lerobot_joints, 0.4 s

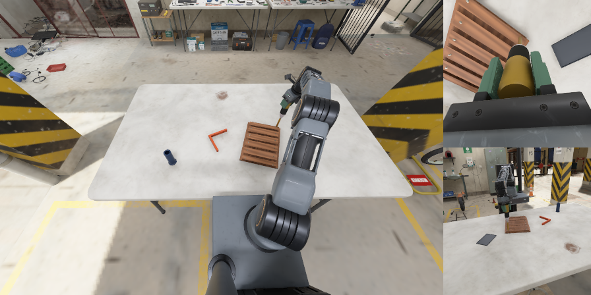R joints 23 56 52 13 63 124, 663 -221 217, 22 11 -97, 47 -88 0, 38. Torso joints 518. Base. Camera 11 164 773, 55 -2 -83, -3 -100 0
{"j1.pos": 23.5, "j2.pos": 55.9, "j3.pos": 51.9, "j4.pos": 12.7, "j5.pos": 63.1, "j6.pos": 124.0, "grip.pos": 40, "t1.pos": 518.5, "forward.pos": 0.0, "left.pos": 0.0, "turn_left.pos": 0.0}

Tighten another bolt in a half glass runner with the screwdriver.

{"j1.pos": 23.5, "j2.pos": 55.3, "j3.pos": 53.2, "j4.pos": 12.8, "j5.pos": 62.2, "j6.pos": 123.8, "grip.pos": 30, "t1.pos": 518.6, "forward.pos": 0.0, "left.pos": 0.0, "turn_left.pos": 0.0}
